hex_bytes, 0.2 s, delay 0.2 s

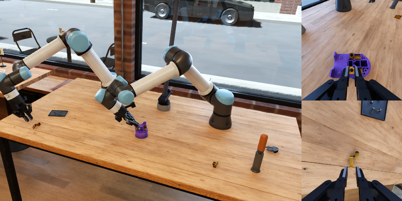R -724 831 1436, 43 90 1, 90 -43 1, 20. L -61 829 1404, 71 69 10, 14 1 -99, 12. Camera 1664, 2 43 90, 100 -4 0

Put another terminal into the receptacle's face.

7FF800800800800800C43802805816800800800EA9
